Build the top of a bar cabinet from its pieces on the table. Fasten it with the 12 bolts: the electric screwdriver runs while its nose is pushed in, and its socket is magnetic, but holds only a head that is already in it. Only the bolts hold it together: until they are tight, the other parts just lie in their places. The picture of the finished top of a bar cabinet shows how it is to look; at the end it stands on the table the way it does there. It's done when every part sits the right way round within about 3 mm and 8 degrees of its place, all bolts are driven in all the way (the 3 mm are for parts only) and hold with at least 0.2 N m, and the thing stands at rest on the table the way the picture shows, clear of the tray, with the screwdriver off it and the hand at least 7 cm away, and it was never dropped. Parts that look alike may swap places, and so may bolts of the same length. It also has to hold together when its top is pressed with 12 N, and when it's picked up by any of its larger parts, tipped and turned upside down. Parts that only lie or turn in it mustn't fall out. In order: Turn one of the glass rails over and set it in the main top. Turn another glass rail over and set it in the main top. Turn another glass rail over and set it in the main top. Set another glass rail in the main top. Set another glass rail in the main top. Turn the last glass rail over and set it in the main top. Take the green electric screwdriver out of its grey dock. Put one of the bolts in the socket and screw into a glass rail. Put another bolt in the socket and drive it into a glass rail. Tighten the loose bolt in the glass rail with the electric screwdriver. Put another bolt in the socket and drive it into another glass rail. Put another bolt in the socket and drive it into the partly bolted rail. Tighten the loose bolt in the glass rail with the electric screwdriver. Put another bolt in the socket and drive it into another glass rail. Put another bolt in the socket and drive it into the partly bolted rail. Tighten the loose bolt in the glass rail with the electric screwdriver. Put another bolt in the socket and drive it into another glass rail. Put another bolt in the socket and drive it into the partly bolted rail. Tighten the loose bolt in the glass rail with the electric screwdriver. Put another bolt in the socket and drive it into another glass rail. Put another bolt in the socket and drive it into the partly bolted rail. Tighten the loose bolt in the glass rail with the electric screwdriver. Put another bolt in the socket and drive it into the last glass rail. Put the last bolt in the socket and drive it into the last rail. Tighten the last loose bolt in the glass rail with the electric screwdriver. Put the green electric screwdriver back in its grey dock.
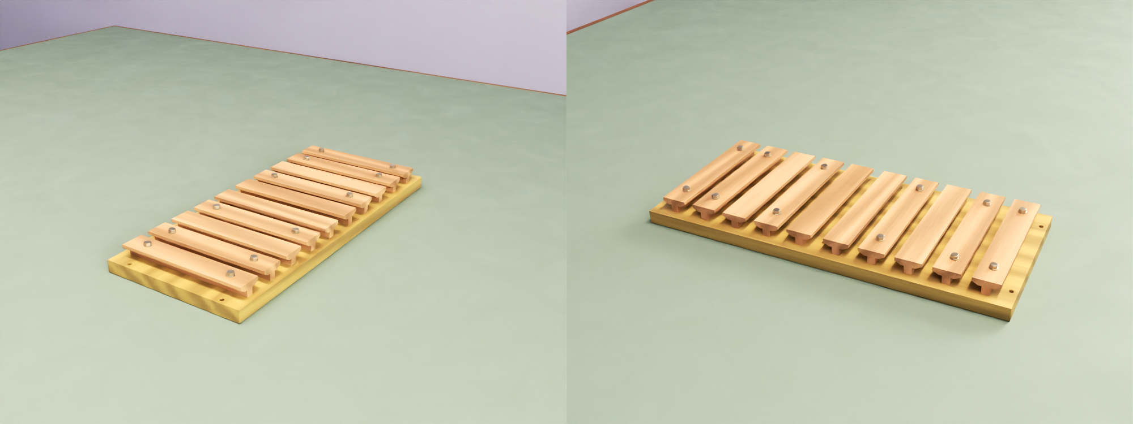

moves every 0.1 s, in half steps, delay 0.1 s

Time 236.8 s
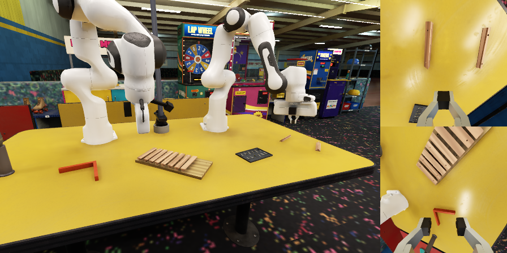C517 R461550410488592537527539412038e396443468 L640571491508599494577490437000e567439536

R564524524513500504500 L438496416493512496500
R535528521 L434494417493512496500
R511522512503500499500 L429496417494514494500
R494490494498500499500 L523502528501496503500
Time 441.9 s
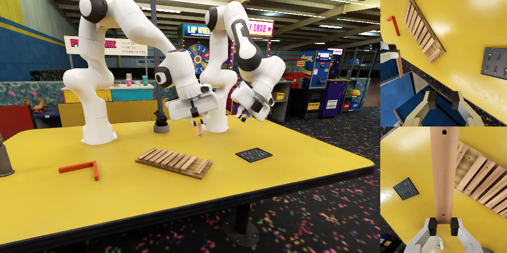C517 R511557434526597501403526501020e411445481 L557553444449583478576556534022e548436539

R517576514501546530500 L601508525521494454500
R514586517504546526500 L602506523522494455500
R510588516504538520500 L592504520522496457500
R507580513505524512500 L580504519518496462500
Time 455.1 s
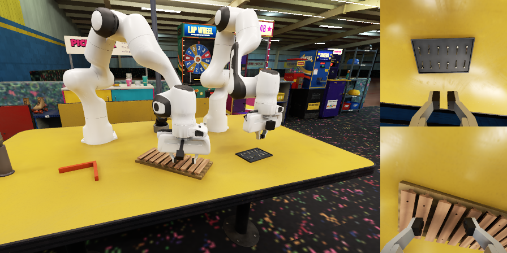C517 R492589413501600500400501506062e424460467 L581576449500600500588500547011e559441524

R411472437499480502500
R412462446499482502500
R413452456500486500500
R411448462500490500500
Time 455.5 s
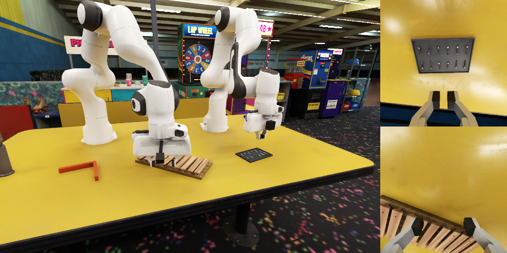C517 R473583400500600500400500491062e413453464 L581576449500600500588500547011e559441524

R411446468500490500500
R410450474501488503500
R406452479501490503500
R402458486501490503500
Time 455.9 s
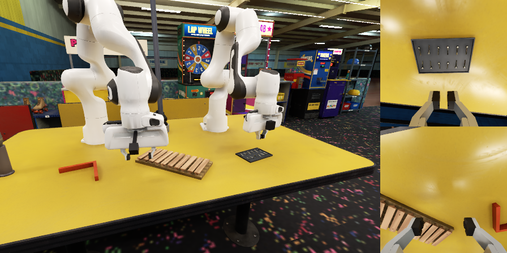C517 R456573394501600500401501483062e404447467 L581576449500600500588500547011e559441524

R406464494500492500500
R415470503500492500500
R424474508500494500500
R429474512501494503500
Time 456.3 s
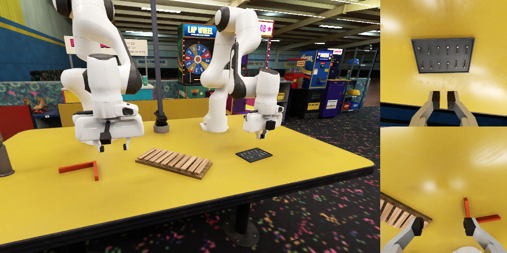C517 R435565393501600500403501475062e390440474 L581576449500600500588500547011e559441524

R423470518501494503500
R411464523500494500500
R405456529500496500500
R408446532502496501500
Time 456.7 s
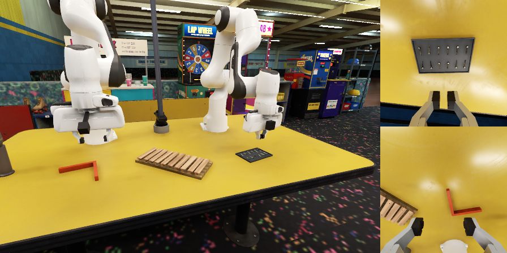C517 R417558397501600500404501471062e377436485 L581576449500600500588500547011e559441524

R415438539
R421434545
R426434548
R428432549
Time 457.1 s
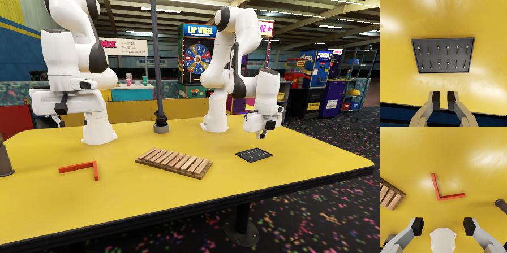C517 R399545406501600500405501469062e362436506 L581576449500600500588500547011e559441524

R421438547
R412448542
R403458531e472534577
R396462518
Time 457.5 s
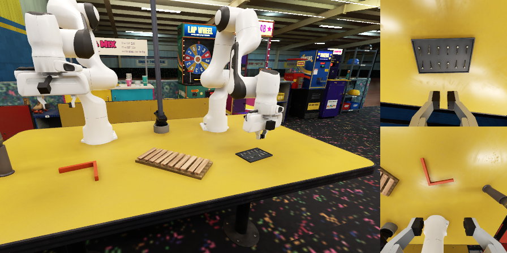C517 R384534414501600500405501469062e354441523 L581576449500600500588500547011e559441524

R392472504
R389482493
R389490487
R388494482
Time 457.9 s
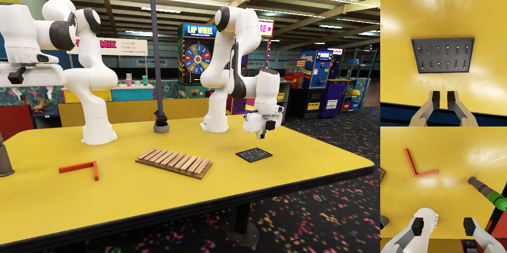C517 R359528416501600500405501469062e353445531 L581576449500600500588500547011e559441524

R389496478
R391500479e498486466
R397508481
R405516483
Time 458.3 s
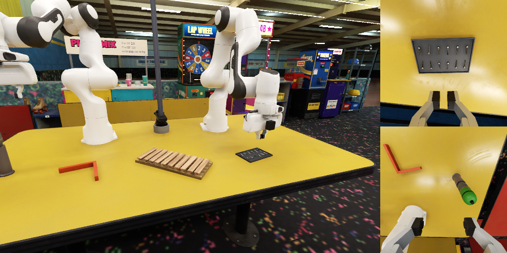C517 R336528412501600501405502469062e353442525 L581576449500600500588500547011e559441524

R435526488
R468532494
R492524498
hold
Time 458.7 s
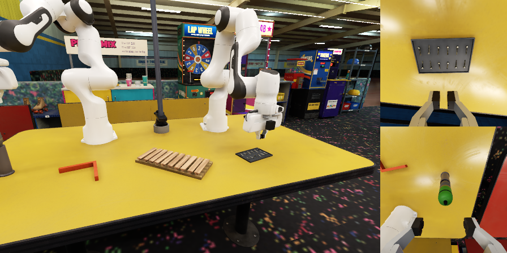C517 R325532410501600501405501470062e353440519 L581576449500600500588500547011e559441524

hold
hold
hold
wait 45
R500504500 L500502500
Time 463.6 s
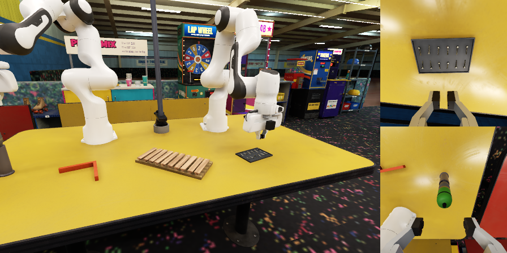C517 R325533410500600500405501470062e353440518 L581576449500600500588500547011e559441524

R500518500 L499512497500498500500
R498536499 L497526497500494500500
R497552501 L494546494500490500500
R497560501 L493556489500488500500
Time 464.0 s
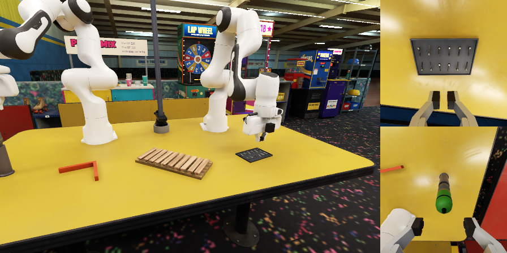C517 R325539410500600501405501470062e353439516 L581580449500600500587500549011e560442521

R500560500 L492550491500490500500
R501552498 L495532494498494499500
R503536499 L499514497
R500522500
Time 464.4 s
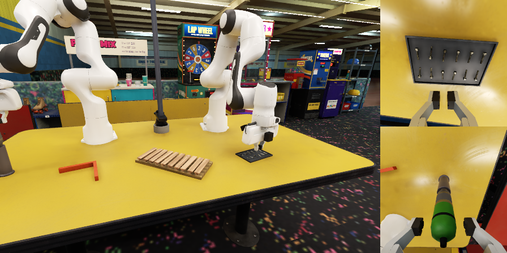C517 R325550410501600501405501470062e354438507 L580589447500600500584500555011e564447513

L500500500
R500506500
hold
hold
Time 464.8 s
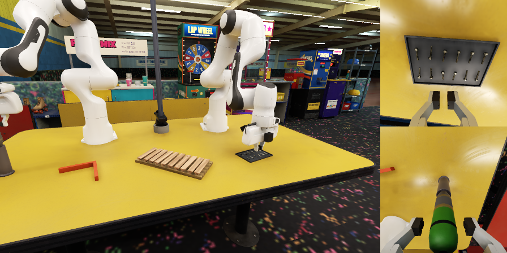C517 R325553410500600501405501470062e355437504 L580589447500600500584500555011e564447512

R498500499
R497502501500500500460
R500502500500500500460
R500500500500500500460
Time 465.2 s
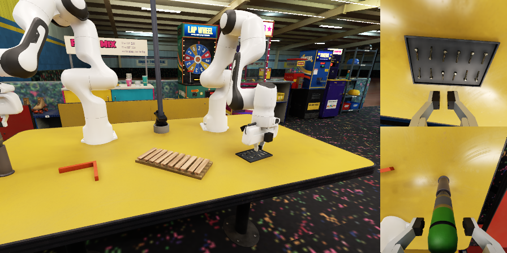C517 R325553410500600501405501470052e355437504 L580589447500600500584500555011e564447512

R500500500500500500460
R500500500500500500464
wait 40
R500492500 L500506500
R497478501 L501514498
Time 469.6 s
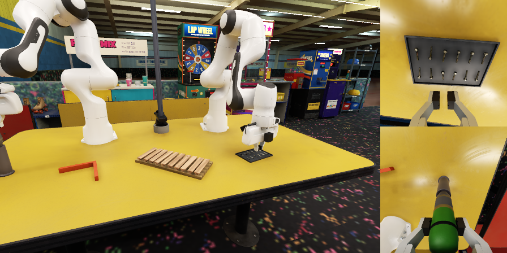C517 R325553410500600501405501470036e355437504 L580589447500600500584500554011e564447512

R497452501 L499526497
R497424501e486514565 L499534497500502500500
R499406497 L497536501
R499402497 L498528499
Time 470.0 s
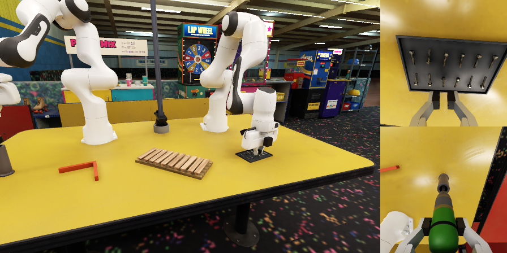C517 R324541410500600500405500470036e353439512 L580595447500600500584500554011e566450508

R501402496 L500516500500500500496
R501404496
R507408498 L500500500
R516414501
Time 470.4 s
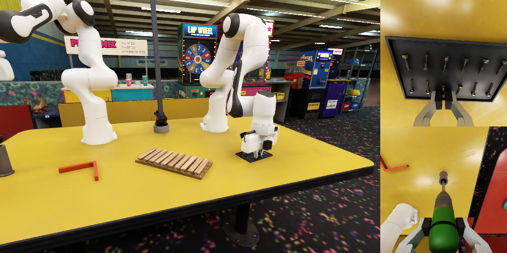C517 R325522410500600500405500470036e353441522 L580598447500600500584500554004e567453505

R539432504
R565460507
R587482510
R599490512e496514528 L499498502
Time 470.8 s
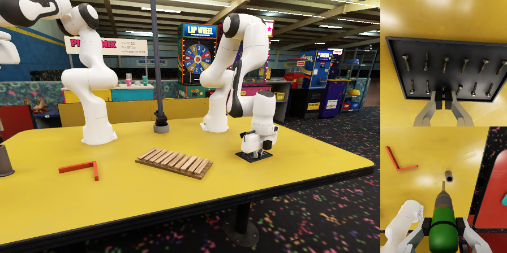C517 R337510411500600500405500470036e354444529 L580598447500600500584500554004e567453505

R605492514 L499498504
R603492513 L499500504
R605492512 L496502505
R605494514 L496502505
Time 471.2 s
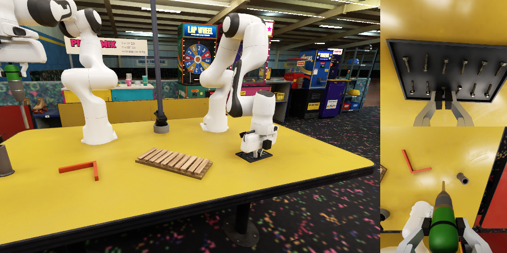C517 R359509414500600500405500470036e353446534 L579598448500600500584500554004e567452506

R608496515
R611496513 L499502502
R613496512 L499502502
R615496513
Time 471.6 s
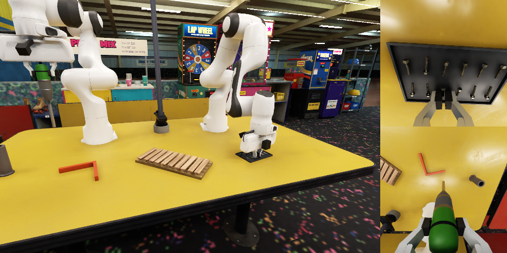C517 R382508417500600500405500470036e354446533 L579598448500600500584500554004e567452505

R615498513e497490476 L500502500
R610500511
R606500510 L500502500
R608498510 L500502500
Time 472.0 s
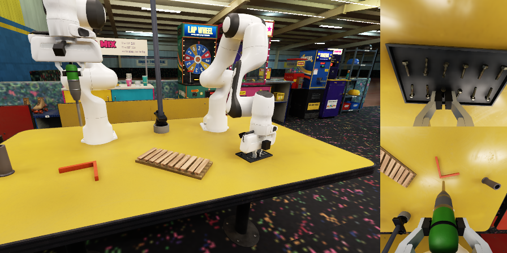C517 R405508419500600500405500470036e355443528 L579599448500600500584500554004e567453505

R608494510
R608496508 L500502500
R606498508
R605500512
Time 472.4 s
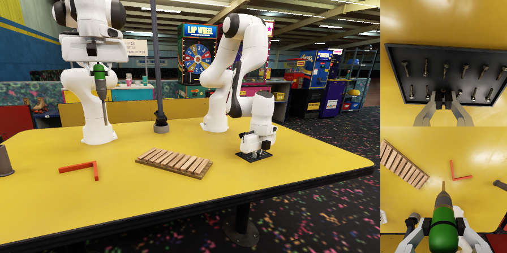C517 R427508421500600500405500470036e360439520 L579599448500600500584500554004e567453505

R605496514
R607492512
R610490511
R612492512
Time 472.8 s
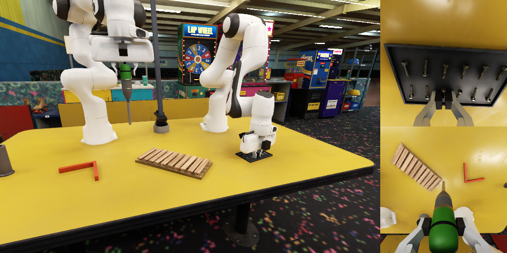C517 R450507424500600500405500470036e368436511 L579599448500600500584500554004e567453505

R611496513
R608498510
R604500509
R600500508
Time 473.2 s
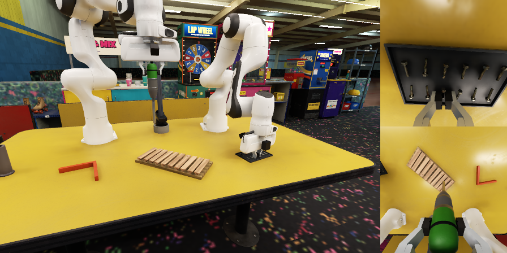C517 R472507427500600500405500470036e379435500 L579599448500600500584500554004e567453505

R586500508
R559500506
R532498506
R512498502
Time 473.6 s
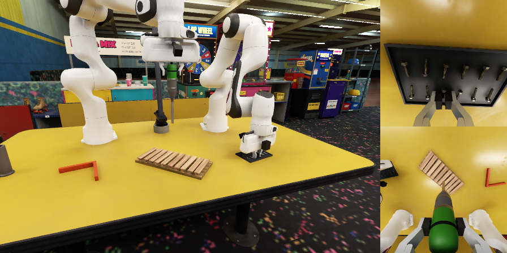C517 R485507428500600500405500470036e386436493 L579599448500600500584500554004e567453505

R504498501
hold
hold
hold
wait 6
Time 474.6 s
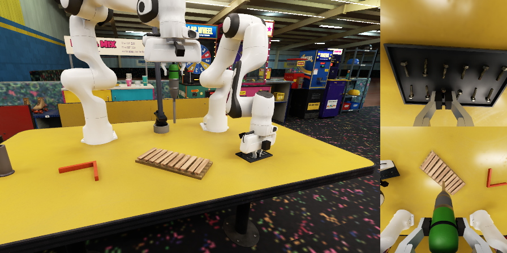C517 R486507428500600500405500470036e386436493 L579599448500600500584500554004e567453505

hold
L500500500500500500495
hold
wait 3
L499488502
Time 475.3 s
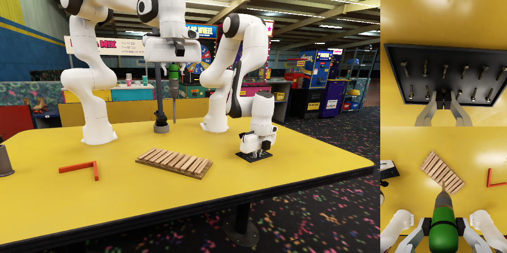C517 R486507428500600500405500470036e386436493 L579599448500600500584500554002e567453505

L499470502
L498438499500498500500
L495414496502494501500
L486402498509482505500
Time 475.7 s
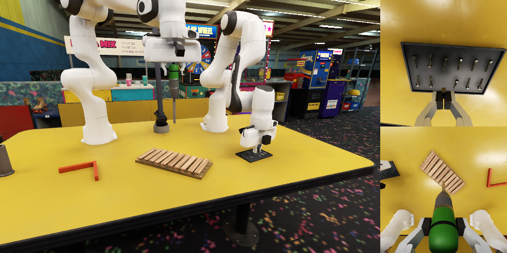C517 R486507428500600500405500470036e386436493 L578590448500600500584500555002e565449510

L470404501515470511500
L458414502519458519500
L449426501522452524500
L448444499525450529500
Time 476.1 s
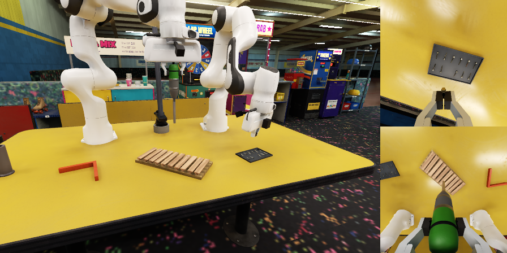C517 R486507428500600500405500470036e386436493 L571570449487599510564500577002e555439527

L449454497523452534500
L453468498521454540500
L454474498520456544500
L458486500517458547500
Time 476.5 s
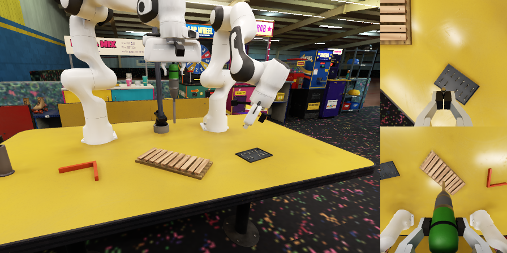C517 R486507428500600500405500470036e386436493 L560562448458589515534500594002e554439527

L461490498514460550500
L463498499511462554500
L465502498506464554500
L468510496504464556500
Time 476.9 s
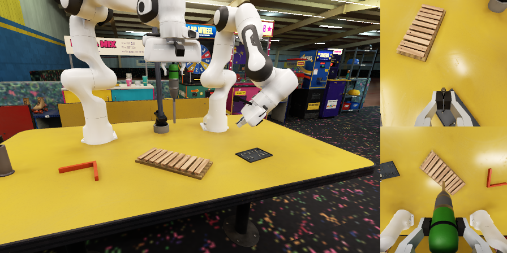C517 R486507428500600500405500470036e386436493 L553561448430571507510500599002e558440525

L468514494501466557500
L472516496497466556500
L474516496494466555500
L468516494490468551500e561538466
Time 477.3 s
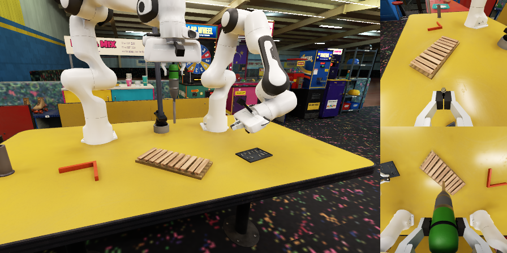C517 R486507428500600500405500470036e386436493 L546564447408538487486500599002e566445518

L461518492490472545500
L460512488492482531500
L466508487
L480502492499498504500
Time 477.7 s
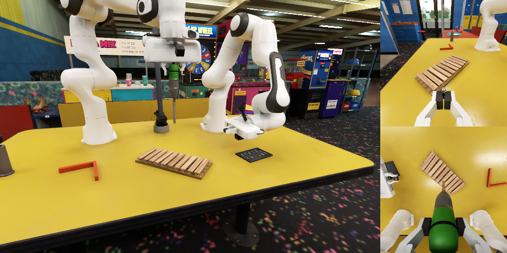C517 R486507428500600500405500470036e386436493 L539566445405511471471500596002e576452512

hold
hold
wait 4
R506496502
R517496505
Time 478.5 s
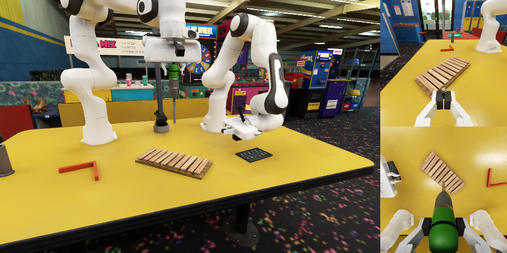C517 R486507428500600500405500470036e386436493 L537567445405511470470500595002e576453511

R538496512
R563496520
R582496525
R590498526
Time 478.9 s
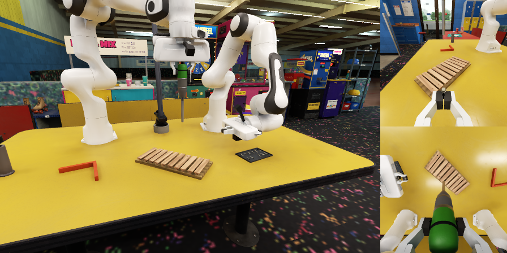C517 R496507431500600500405500470036e390437490 L537567445405511470470500595002e576453511

R592498526
R592500528
R593500531
R591502530
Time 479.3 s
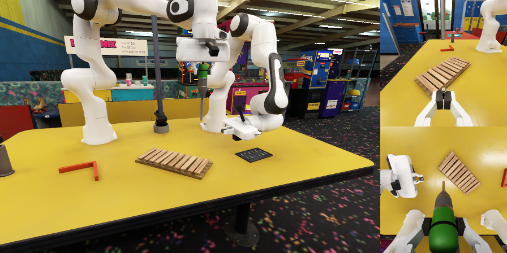C517 R515507437500600500405500470036e402441481 L537567445405511470470500595002e576453510

R588504527
R584508526
R566514518
R538520512
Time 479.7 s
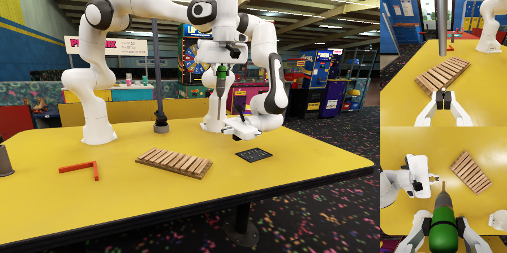C517 R535509443500600500405500470036e419452475 L537567445405511470470500595002e576453510

R514516502
L500500500
hold
R500496500
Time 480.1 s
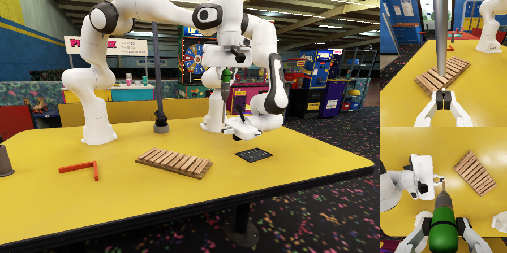C517 R537511444500600500405500470036e420453474 L537567445405511470470500595002e576453510

hold
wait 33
L500500500500500500505
hold
hold
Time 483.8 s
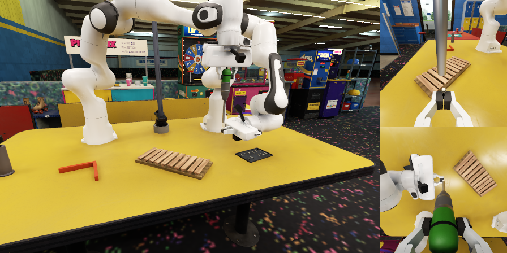C517 R537511444500600500405500470036e420453474 L537567445405511470470500595002e576453510

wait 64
R500500500
R499508502
R499518502
R501526503
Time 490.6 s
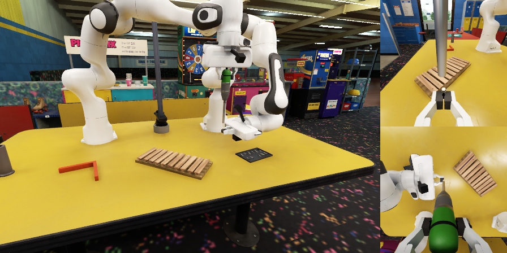C517 R537512444500600500405500470036e420453474 L537567445405511470470500595002e576453510

R501528503
R501522503
R500512500
R500504500
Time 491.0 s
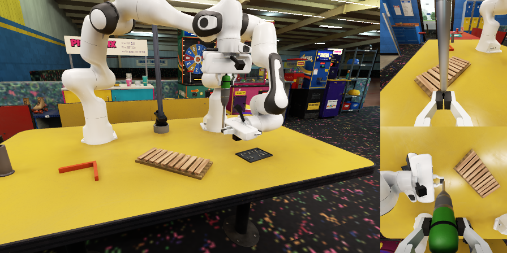C517 R537517445500600500405500470036e421454474 L537567445405511470470500595002e576453510

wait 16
R500502500
R500506500
R500510500 L500498500
R500514500
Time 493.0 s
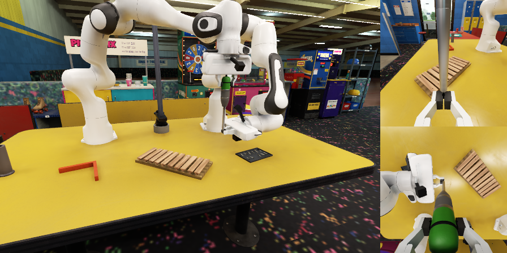C517 R537518445500600500405500470036e421454474 L537567445405511470470500595002e576453510

R500514500
hold
hold
L500496500500498500505
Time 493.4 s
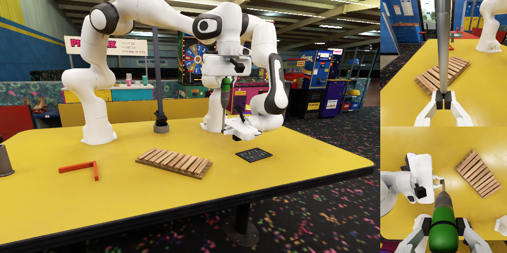C517 R537519445500600500405500470036e421454474 L537567445405511470470500595002e576453510

hold
R501504498 L500496500500500500500
R501502498500500500500
R499500497
